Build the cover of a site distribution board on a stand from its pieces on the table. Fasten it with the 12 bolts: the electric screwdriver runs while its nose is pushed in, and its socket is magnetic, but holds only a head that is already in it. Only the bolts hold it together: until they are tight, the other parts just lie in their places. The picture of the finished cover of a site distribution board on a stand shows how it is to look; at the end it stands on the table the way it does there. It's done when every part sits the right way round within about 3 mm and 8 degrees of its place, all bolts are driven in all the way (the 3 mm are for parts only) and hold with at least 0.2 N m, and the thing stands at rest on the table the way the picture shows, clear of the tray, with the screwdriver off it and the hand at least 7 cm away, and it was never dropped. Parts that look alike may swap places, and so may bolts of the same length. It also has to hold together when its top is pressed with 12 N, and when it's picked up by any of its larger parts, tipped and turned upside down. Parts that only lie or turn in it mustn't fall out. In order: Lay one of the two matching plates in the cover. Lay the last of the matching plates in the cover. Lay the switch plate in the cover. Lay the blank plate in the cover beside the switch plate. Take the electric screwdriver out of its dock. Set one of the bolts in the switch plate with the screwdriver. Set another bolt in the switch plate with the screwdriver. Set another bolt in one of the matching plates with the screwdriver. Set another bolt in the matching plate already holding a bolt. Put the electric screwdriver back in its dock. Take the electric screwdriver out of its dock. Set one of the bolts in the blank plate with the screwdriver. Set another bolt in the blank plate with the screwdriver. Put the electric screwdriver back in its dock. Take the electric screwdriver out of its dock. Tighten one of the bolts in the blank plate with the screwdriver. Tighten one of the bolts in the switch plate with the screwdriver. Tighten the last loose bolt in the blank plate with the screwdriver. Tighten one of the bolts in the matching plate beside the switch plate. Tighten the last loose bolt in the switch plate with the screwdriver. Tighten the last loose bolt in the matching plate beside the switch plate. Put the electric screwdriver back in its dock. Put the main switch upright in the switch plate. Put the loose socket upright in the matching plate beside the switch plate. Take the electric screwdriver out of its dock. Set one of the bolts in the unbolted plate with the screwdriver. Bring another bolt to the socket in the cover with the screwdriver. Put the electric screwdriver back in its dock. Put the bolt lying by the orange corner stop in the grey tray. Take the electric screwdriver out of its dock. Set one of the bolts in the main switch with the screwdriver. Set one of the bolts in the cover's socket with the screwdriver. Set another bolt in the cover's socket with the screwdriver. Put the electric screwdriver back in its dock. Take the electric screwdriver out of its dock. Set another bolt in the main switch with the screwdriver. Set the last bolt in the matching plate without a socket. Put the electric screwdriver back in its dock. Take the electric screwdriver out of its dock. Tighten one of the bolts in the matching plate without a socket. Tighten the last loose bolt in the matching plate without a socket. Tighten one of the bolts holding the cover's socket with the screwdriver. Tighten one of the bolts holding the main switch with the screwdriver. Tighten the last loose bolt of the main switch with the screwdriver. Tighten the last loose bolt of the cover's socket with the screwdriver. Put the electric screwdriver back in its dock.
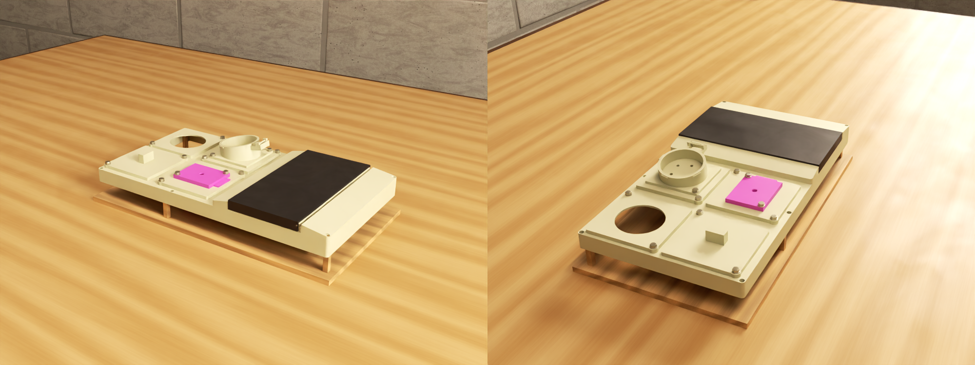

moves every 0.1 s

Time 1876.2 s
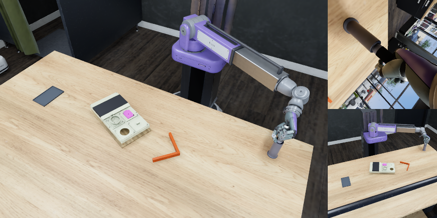C545 R615717423409527470538535415000t536565602i519531574m505529574r492526570l482529565e635690482

R499503501
R499503500
R499498501
R499497501
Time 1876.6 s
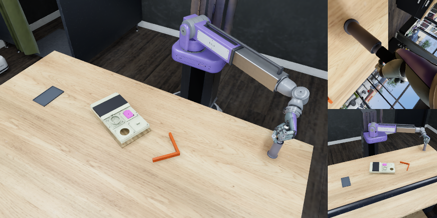C545 R615718423409528470539535415000t536565602i519531574m505529574r492526570l482529565e635691482

hold
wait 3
R499499501500500500500t498499501i500500503l500499500
Rt497488509i501504521m500503510r499500503
Rt493465519i503528542m500517532r498506524l499501511
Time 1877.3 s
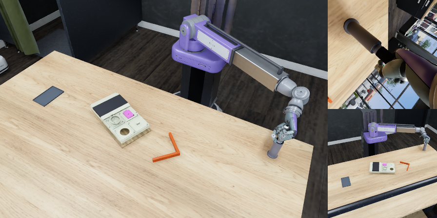C545 R615718424409527470538535414000t536561605i519531579m505529577r492526571l481528566e636691482

Rt487449520i503557543m499553547r495538549l495520533
Rt485448512i503561525m501563536r497563545l491551537
Rt488464503m501549516r497569522l491564521
Rt491474498i499522497m497529501r500545502l496548502
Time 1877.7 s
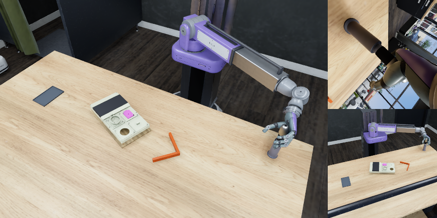C545 R615718424409527470538535415073t521504625i523593622m506590624r488584623l472574606e635691482

Rm498515498r500517498l500525494
Rt497492498r500507498l501511495
Rl500506497
R502498501m500501500
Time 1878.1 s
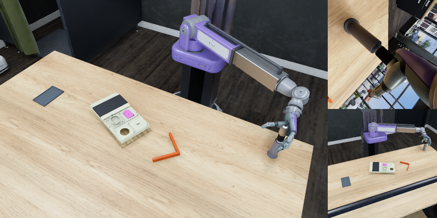C545 R615718424409527470538535415093t515490622i522603619m504605622r487605620l472601599e635691482

R507498502
R513497505r500501499
R518496507
R524495509r500500499
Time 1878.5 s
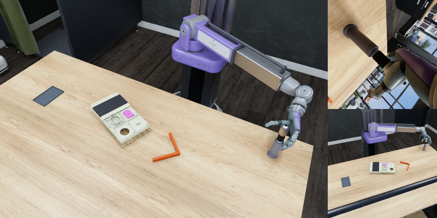C545 R620717425409527470538535415093t515490622i522603619m504605623r487606619l472602598e640690483

R528495510r500499500
R531494511r500500501
R531493512r500500501
R531492512
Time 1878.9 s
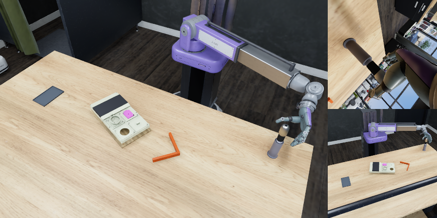C545 R633715430409527470538535415093t515490622i522603619m504605623r487606619l472602598e652688487

R528492510
R524494508r500501500
R518496507
R512497505
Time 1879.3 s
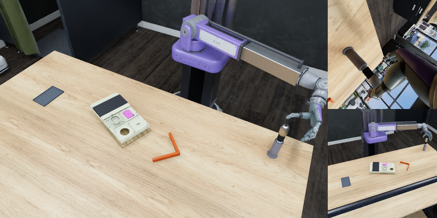C545 R644713433409527470538535415093t515490622i522603619m504605623r487606619l472602598e661686489

R506498503
hold
hold
hold
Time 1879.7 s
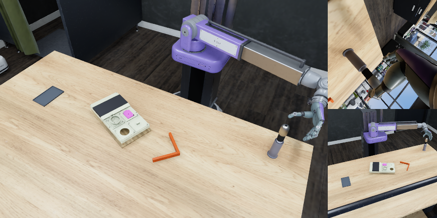C545 R646712434409527470538535415093t515490622i522603619m504605623r487606619l472602598e663686490

hold
hold
hold
hold
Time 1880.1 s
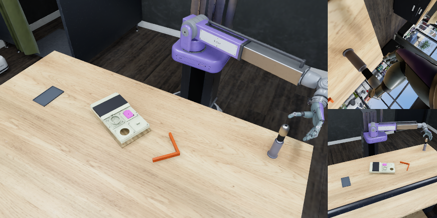C545 R646712434409527470538535415093t515490622i522603619m504605623r487606619l472602598e663686490

hold
hold
hold
hold
